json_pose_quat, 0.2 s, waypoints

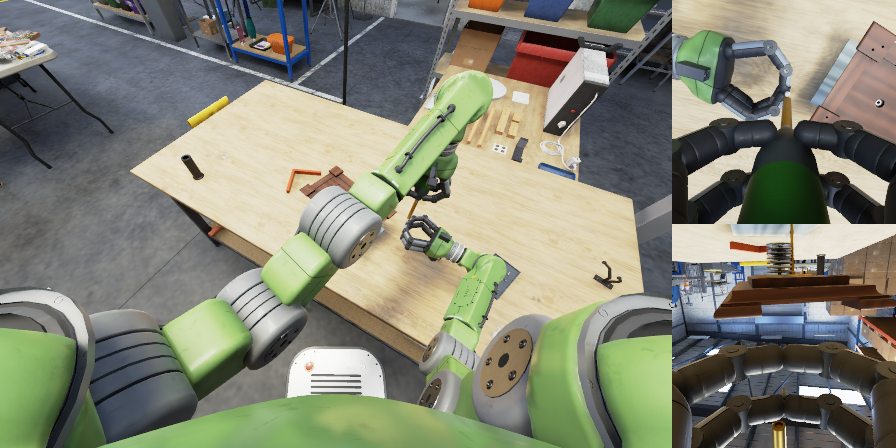R 505 -211 153, 57 82 -3, -82 57 0, 0, tips 18 -6 130, 18 6 129, -18 6 130, -18 -7 130. L 507 -219 304, 0 -2 -100, 34 94 -2, 9, tips 19 13 129, 18 -12 130, -18 -10 130, -18 12 130. Base. Camera 103 -2 778, 55 1 -84, 1 -100 0
{"right": {"position": [0.505, -0.211, 0.153], "rotation": [0.618, -0.332, 0.636, 0.321], "gripper": 0.000, "thumb": [0.018, -0.006, 0.130], "index": [0.018, 0.006, 0.129], "middle": [-0.018, 0.006, 0.130], "ring": [-0.018, -0.007, 0.130]}, "left": {"position": [0.507, -0.219, 0.304], "rotation": [0.003, 0.173, 0.985, -0.010], "gripper": 0.009, "thumb": [0.019, 0.013, 0.129], "index": [0.018, -0.012, 0.130], "middle": [-0.018, -0.010, 0.130], "ring": [-0.018, 0.012, 0.130]}, "base": [0.000, 0.000, 0.000]}

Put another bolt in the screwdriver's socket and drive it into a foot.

{"right": {"position": [0.505, -0.209, 0.154], "rotation": [0.625, -0.327, 0.629, 0.328], "thumb": [0.018, -0.004, 0.128], "index": [0.018, 0.001, 0.127], "middle": [-0.018, 0.001, 0.126], "ring": [-0.018, -0.001, 0.127]}, "left": {"position": [0.508, -0.219, 0.305], "gripper": 0.000, "thumb": [0.018, 0.000, 0.120], "index": [0.018, 0.012, 0.112], "middle": [-0.018, 0.012, 0.112], "ring": [-0.018, -0.012, 0.112]}}
